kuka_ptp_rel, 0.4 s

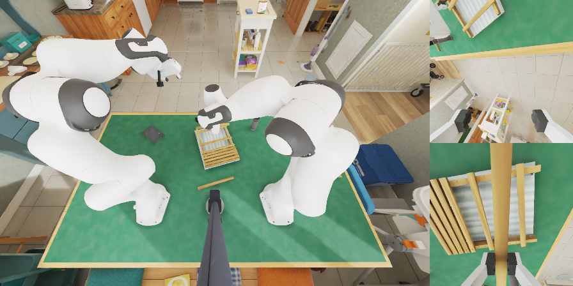R joints 77 16 -35 127 12 41 -63, 462 6 928, 0 -2 -100, 99 13 0, 15. L joints -43 7 49 115 25 50 -20, 666 253 1114, 18 -43 -88, 23 89 -39, 80. Head 0 60. Camera -93 0 1656, 50 0 -87, 0 -100 0

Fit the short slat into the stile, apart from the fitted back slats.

R: PTP_REL {A1 -4.05, A2 7.91, A3 5.49, A4 1.24, A5 6.31, A6 -8.35, A7 -11.06}
R: GRIP(10.9)
L: PTP_REL {A1 0.65, A2 -17.82, A3 -2.56, A4 11.49, A5 -1.09, A6 7.62, A7 -7.67}
